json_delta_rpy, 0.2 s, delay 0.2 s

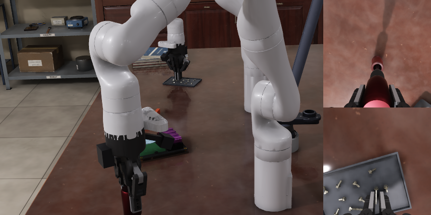R 380 -683 791, 0 1 -100, 82 -57 -1, 6. L 363 664 982, 0 0 -100, -51 86 0, 38. Camera 175 1571 1524, 12 -92 -36, -99 -10 -7

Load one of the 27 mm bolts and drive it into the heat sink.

{"right": {"grip": 0.09}, "left": {"position": {"x": -0.4, "y": -12.1, "z": 22.8}, "grip": 0.32}}
